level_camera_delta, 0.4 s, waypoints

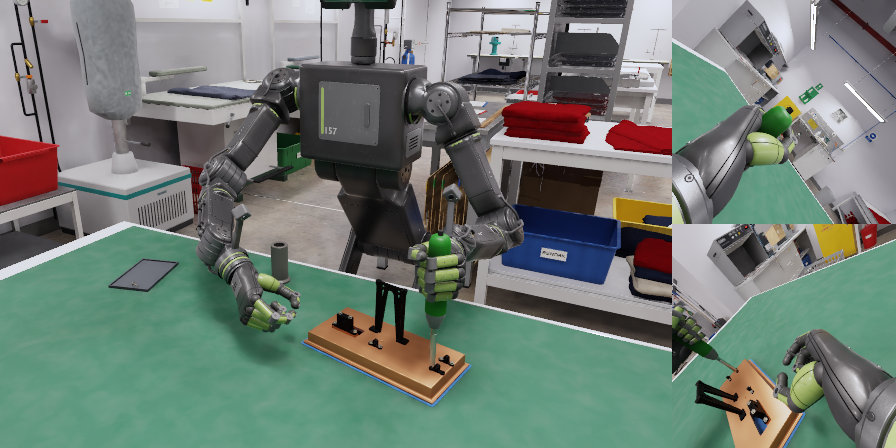R -58 474 805, 91 38 -14, -18 8 -98, 4, tips 18 33 107, 18 61 108, 6 44 74, -10 40 66, -21 39 59. L 106 337 703, -85 -7 -52, -52 13 84, 0, tips 35 -63 103, 20 -36 70, 5 -35 69, -9 -31 65, -22 -30 63. Base. Camera 562, 0 36 93, 100 -1 0

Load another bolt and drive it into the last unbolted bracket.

R500500500500500500499t500499500i500500500m500500500r500500500l500500500 L500502499500500499500t499498498i501493486m499488490r498487489l500490485 B500500500
